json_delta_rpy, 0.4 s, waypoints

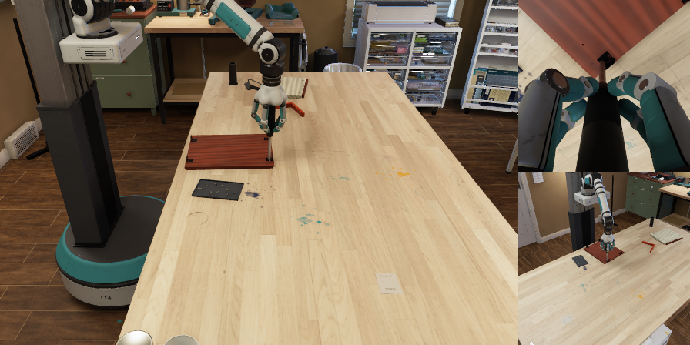R 693 -265 903, -2 2 -100, 100 -4 -2, 30, tips 0 -22 146, 19 -6 147, 13 18 147, -14 20 147, -23 -8 147. Base. Camera 683 -1569 1505, -2 86 -52, 100 2 0

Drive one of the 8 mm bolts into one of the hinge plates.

{"arm": {"position": {"x": -1.4, "y": 0.5, "z": -5.3}, "rotation": {"roll": 0.1, "pitch": 0.2, "yaw": 0.0}, "grip": 0.07, "thumb": {"thumb_x": 0.0, "thumb_y": 25.6, "thumb_z": -16.0}, "index": {"index_x": -35.3, "index_y": 11.7, "index_z": -26.7}, "middle": {"middle_x": -21.5, "middle_y": -29.7, "middle_z": -26.0}, "ring": {"ring_x": 22.5, "ring_y": -31.0, "ring_z": -26.2}, "little": {"little_x": 35.1, "little_y": 11.8, "little_z": -25.5}}, "base": {"forward": 0.1, "left": -0.1, "turn_left": 0.0}}
